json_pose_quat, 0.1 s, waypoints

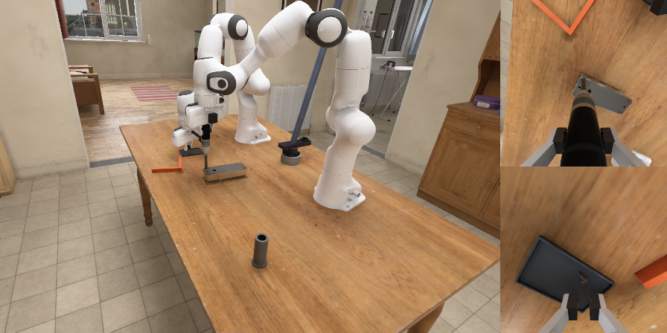R 454 -282 40, 0 0 -100, 84 55 0, 12. L 463 -11 224, 0 1 -100, -92 -39 0, 37. Camera 879 1028 630, -47 -76 -45, -87 50 6
{"right": {"position": [0.454, -0.282, 0.040], "rotation": [0.000, 0.476, 0.879, -0.003], "gripper": 0.012}, "left": {"position": [0.463, -0.011, 0.224], "rotation": [0.003, -0.833, 0.554, 0.002], "gripper": 0.037}}

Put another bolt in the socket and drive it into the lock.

{"right": {"position": [0.454, -0.282, 0.041], "rotation": [-0.002, 0.482, 0.876, 0.001]}, "left": {"position": [0.463, -0.011, 0.228], "rotation": [0.003, -0.829, 0.560, -0.001], "gripper": 0.027}}
